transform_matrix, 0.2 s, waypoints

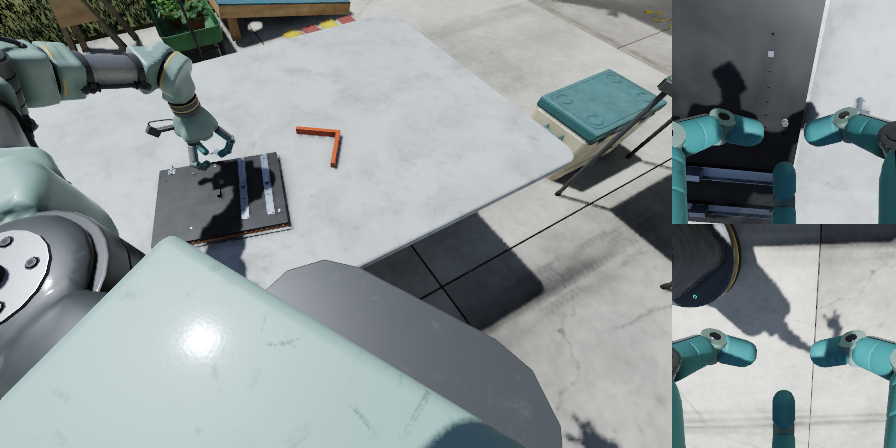R 384 -344 1029, 0 0 -100, 43 -90 0, 43, tips 0 -30 133, 26 15 133, -25 14 133. L 392 585 810, 0 0 -100, 18 98 0, 34, tips 0 25 133, 22 -12 133, -22 -12 133. Base. Head 30 59. Camera 84 35 1373, 45 26 -85, 50 -87 0
right matrix: 0.901 0.433 0.001 0.384 0.433 -0.901 0.002 -0.344 0.002 -0.001 -1.000 1.029; gripper: 0.043; thumb: 0.000 -0.030 0.133; index: 0.026 0.015 0.133; middle: -0.025 0.014 0.133
left matrix: -0.983 0.182 -0.005 0.392 0.182 0.983 -0.002 0.585 0.004 -0.003 -1.000 0.810; gripper: 0.034; thumb: 0.000 0.025 0.133; index: 0.022 -0.012 0.133; middle: -0.022 -0.012 0.133
base: 0.000 0.000 0.000
head: 0.523 1.021

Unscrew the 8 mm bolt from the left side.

right matrix: 0.901 0.433 0.001 0.384 0.433 -0.901 0.001 -0.344 0.001 -0.001 -1.000 1.029; middle: -0.026 0.015 0.133
left matrix: -0.983 0.182 -0.004 0.392 0.182 0.983 -0.003 0.585 0.004 -0.004 -1.000 0.802; gripper: 0.022; thumb: 0.000 0.016 0.133; index: 0.017 -0.010 0.133; middle: -0.017 -0.010 0.133
head: 0.521 1.021
